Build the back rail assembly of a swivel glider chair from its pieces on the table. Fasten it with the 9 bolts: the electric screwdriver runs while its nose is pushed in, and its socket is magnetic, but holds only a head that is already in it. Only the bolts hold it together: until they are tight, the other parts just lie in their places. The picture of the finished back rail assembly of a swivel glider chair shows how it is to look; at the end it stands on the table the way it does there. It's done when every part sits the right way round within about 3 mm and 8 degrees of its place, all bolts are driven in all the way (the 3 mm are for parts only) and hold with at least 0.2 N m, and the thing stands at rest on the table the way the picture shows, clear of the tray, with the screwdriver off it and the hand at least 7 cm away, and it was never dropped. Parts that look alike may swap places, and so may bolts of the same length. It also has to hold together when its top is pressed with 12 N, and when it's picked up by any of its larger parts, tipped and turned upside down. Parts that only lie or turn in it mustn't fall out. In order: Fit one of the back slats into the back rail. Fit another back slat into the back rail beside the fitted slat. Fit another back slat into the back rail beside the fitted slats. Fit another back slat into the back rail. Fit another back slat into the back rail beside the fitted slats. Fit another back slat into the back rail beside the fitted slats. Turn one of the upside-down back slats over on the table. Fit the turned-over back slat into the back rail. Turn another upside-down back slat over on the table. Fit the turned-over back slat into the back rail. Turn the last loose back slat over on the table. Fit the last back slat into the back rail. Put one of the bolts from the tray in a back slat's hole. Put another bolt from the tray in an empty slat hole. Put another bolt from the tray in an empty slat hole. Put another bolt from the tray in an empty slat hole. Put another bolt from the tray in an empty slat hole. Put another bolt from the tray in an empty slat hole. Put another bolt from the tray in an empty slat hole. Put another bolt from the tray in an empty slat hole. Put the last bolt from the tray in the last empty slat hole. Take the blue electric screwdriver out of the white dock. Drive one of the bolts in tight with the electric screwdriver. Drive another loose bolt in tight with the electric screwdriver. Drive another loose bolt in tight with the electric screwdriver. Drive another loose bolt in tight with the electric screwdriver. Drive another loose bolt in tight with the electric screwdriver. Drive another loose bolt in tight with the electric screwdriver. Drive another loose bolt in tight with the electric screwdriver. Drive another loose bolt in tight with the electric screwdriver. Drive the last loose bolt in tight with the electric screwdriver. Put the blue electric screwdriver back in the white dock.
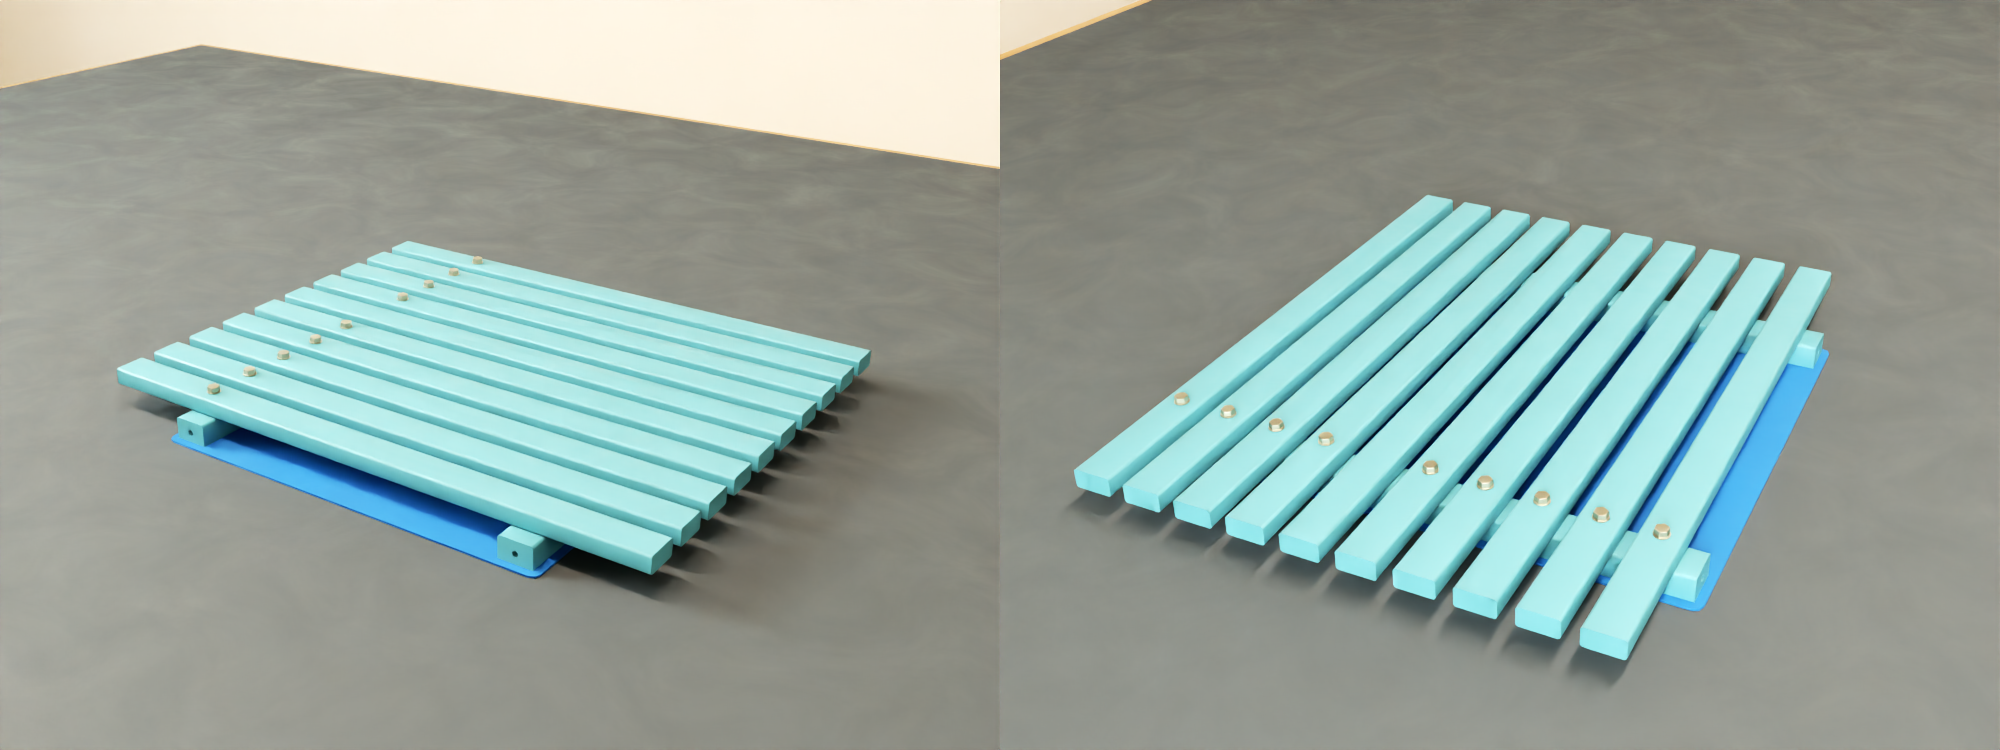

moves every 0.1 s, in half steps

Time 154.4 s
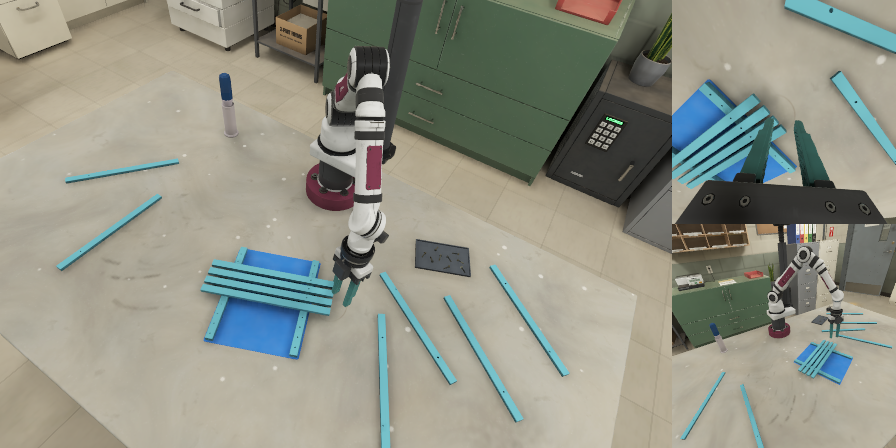C548 R528709378490599492566500425030

R585502438493452504500
R589502443492452502500
R592502446492454500500
R593504450492456500500
